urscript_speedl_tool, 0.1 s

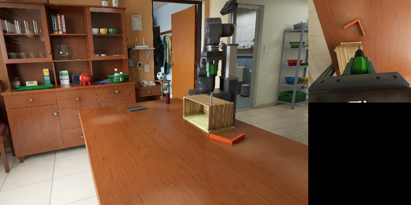R 310 115 1100, 1 100 1, -93 1 -37, 33. Base. Camera 1210, -1 23 97, 100 3 0

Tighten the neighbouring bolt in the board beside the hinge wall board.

speedl(in_tool([-0.002, -0.002, -0.015, 0.00, -0.01, 0.13]), a=5)
rq_move(255)
set_base([0.000, 0.000, 0.00])
